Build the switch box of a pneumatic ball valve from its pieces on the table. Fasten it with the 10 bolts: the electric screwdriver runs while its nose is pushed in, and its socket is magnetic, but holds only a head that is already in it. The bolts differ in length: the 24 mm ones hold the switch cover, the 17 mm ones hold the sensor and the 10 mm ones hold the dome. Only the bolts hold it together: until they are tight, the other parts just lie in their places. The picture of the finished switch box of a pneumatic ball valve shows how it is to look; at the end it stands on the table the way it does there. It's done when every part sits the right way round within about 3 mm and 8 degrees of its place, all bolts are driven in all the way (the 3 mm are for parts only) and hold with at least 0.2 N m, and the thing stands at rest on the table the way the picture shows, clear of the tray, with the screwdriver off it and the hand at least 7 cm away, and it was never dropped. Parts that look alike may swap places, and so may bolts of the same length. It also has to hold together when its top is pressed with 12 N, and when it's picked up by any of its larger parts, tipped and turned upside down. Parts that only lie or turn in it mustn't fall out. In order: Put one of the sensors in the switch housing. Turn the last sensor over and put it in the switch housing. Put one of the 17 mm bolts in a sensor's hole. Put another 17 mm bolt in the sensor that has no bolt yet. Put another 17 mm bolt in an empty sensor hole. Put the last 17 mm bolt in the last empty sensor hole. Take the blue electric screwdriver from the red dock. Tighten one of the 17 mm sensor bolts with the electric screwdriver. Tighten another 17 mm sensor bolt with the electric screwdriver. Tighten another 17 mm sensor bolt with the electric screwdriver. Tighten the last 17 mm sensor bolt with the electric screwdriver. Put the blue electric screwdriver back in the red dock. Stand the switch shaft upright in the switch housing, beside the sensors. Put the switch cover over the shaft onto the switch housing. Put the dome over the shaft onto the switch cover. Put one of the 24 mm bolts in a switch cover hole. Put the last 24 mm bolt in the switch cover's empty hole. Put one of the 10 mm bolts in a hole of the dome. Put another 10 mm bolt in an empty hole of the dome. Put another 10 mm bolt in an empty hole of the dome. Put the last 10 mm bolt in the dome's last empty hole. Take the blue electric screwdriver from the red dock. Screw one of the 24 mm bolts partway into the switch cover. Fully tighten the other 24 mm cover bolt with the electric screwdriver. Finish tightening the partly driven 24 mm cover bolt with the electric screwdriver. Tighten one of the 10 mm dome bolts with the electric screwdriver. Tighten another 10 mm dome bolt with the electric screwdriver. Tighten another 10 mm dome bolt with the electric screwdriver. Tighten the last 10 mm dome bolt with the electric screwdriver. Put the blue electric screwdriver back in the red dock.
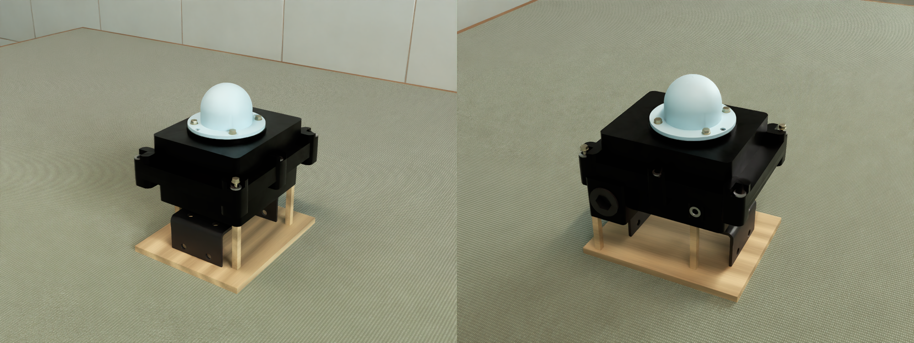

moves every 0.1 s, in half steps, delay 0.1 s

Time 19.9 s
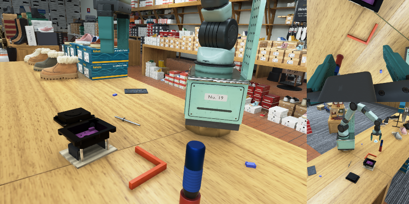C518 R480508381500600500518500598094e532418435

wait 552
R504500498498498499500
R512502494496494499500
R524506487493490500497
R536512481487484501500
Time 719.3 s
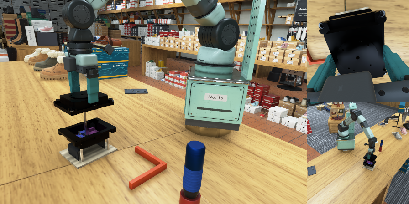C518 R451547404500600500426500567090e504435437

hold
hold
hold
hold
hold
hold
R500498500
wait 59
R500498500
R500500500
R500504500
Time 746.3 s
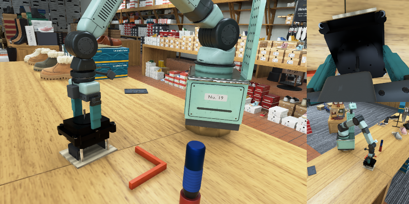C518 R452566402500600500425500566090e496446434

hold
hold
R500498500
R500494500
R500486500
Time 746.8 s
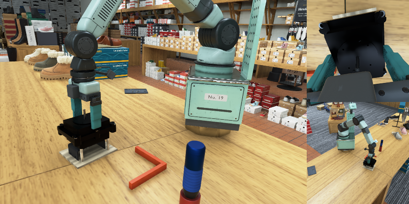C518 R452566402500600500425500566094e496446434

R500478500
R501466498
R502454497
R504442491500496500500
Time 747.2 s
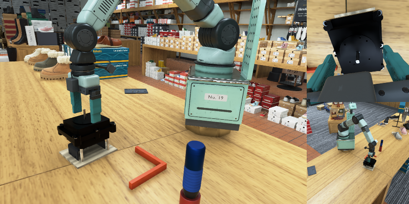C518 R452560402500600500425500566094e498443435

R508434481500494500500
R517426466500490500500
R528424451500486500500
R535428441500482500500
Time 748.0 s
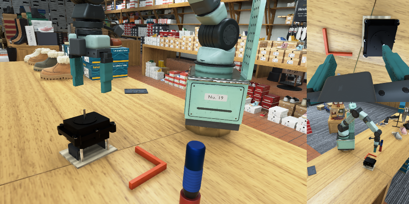C518 R463533385500600500414500552091e511430434

R560458422500476500500
R564464423500474500500
R571470425500474500500
R574478427500476500500
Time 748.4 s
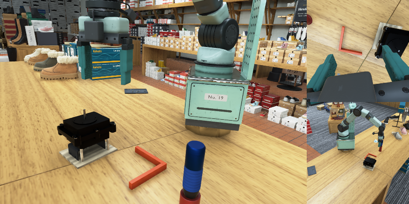C518 R477523367500600500406499533091e517429428

R576484431500476500497
R580492432498474499500
R582498436500474497506
R583504441500474500500
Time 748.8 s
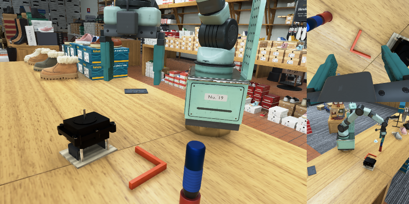C518 R494520352500600500401500515087e523429422

R588510445500474500500
R590516449500476500500
R591522452500476500500
R592528457500476500500
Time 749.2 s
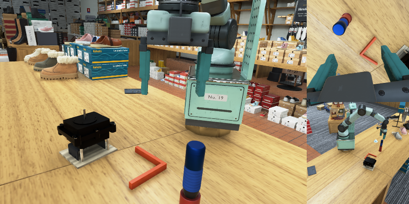C518 R513523341500600500400500496087e529431415

R594534461498476499497
R590538466498476499500
R591544469500476500500
R592546470500476500500
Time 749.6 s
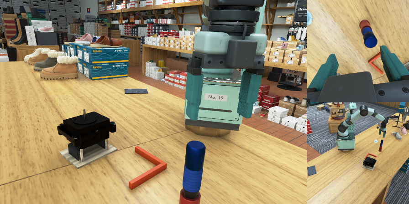C518 R533530333500600500402500478084e534435407

R592550474500478500500
R586554480500480500500
R585556484500480500503
R584560486498480499500
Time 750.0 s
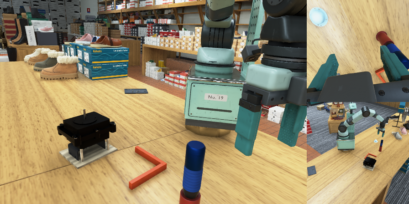C518 R550540328500600501406500465084e541441399

R581562489498480499497
R582568492500480500500
R578568494500482500500
R573572498500484500500
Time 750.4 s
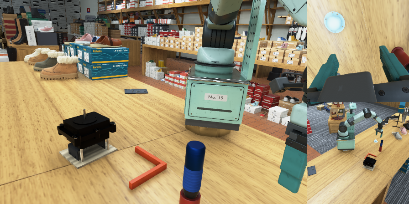C518 R569555326500600500414500450081e549449391

R570578501500484500500
R560574501500486500500
R552570503498488499500
R536552501498492499503
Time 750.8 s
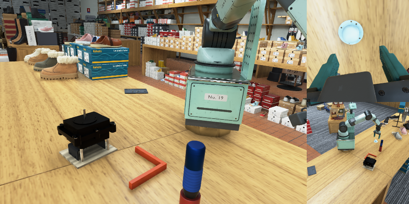C518 R583571326500600501420500441081e557460384

R525538503500494500500
R512520501
R504510501500498500496
hold
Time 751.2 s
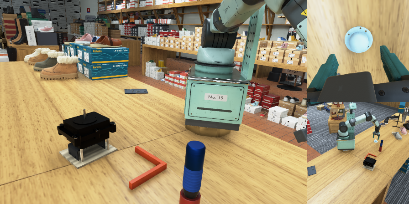C518 R588578327500600501422500438084e561465382

hold
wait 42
R500500500500500500497
R501504498500500500497
R501512496500500500497
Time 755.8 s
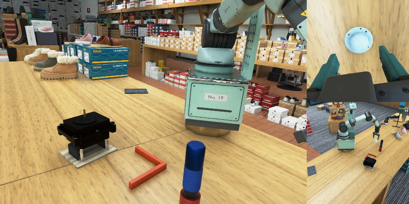C518 R588578327500600500422500437079e561466382

R500520493500500500497
R500524493498502499497
R500530493498502499497
R500532493500500500497
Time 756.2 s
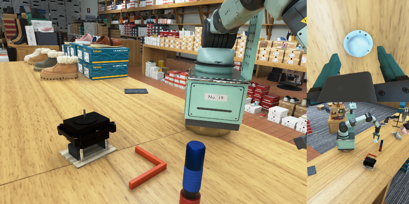C518 R588582325500600500422500438073e562469380

R501530496500500500497
R501528498500500500497
R501522498499500502497
R500516500500500500497
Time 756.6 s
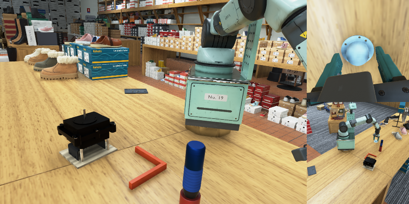C518 R588588324500600500422500438067e562474379

R500510500500500500497
R500508500500500500497
R502504501500500500496
R500502500
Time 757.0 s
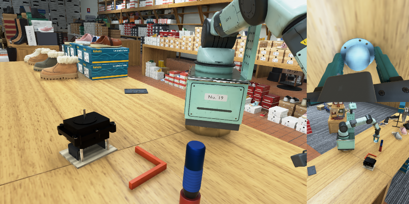C518 R588591324500600500422500438061e563476378

R500502500500500500497
hold
R500500500500500500497
hold
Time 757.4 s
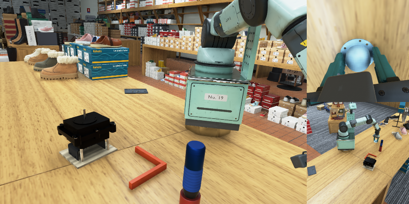C518 R588591324500600500422500438055e563477378

R500498500500500500497
hold
R500500500500500500497
hold
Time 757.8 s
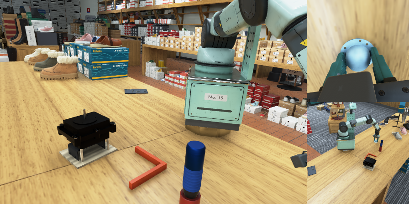C518 R588591324500600500422500438049e563476378

R500502500500500500497
hold
R500500500500500500497
R500500500500500500497
R500500500500500500497
R500500500500500500497
R500500500500500500497
R500500500500500500497
R500500500500500500497
R500500500500500500497
R500500500500500500497
R500500500500500500497
R500500500500500500497
R500500500500500500497
R500500500500500500497
R500500500500500500497
hold
hold
hold
R500500500500500500497
hold
R500500500500500500497
hold
R500500500500500500497
hold
R500500500500500500497
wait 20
R500496500
R500490500
R497480500
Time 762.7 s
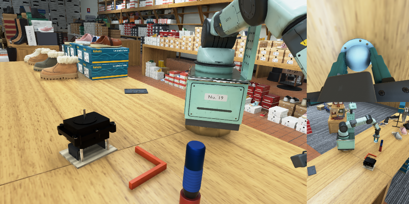C518 R588591325500600500422500438045e563476378

R493470500500502500500
R482454497500504500500
R471438496500506500500
R457426499500510500500
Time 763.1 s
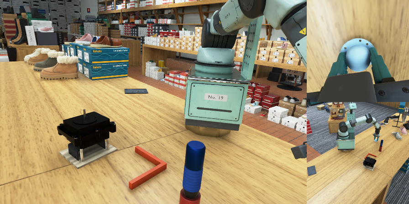C518 R587586324500600500421500439045e561471380

R444420499502512501500
R438420498502514501500
R431418497502514501500
R427424502502516501500
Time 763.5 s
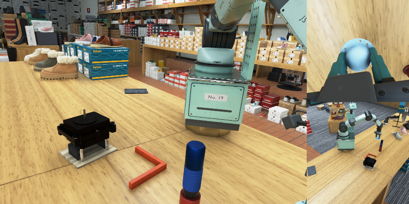C518 R575568324499600500416499446045e554459385

R423426504502516501500
R419428504502518501500
R419432506502518501500
R419436511500518503500
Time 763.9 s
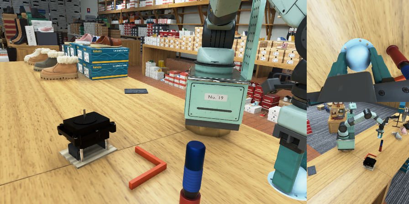C518 R559552324499600501410499456045e546450391

R414438515500520503500
R411442518502520501497
R409444521502522501500
R411448525502522501500
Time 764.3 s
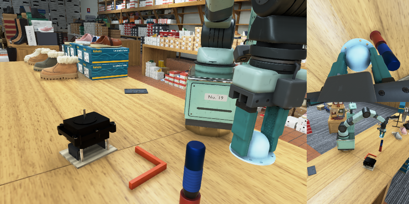C518 R541539327498600502405498470045e539442398

R410450527502522501500
R406454532500522500500
R408458536500522500500
R409464541502524501500
